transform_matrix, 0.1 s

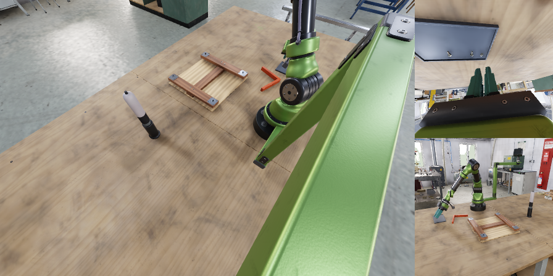R 139 -433 58, 21 -64 -74, 95 31 0, 10. Camera 19 449 527, 29 -37 -88, -79 -61 0
matrix: -0.231 0.951 0.207 0.139 0.704 0.311 -0.639 -0.433 -0.672 -0.002 -0.741 0.058; gripper: 0.010

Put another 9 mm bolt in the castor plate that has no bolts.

matrix: -0.172 0.972 0.158 0.140 0.707 0.233 -0.668 -0.433 -0.686 -0.003 -0.727 0.039
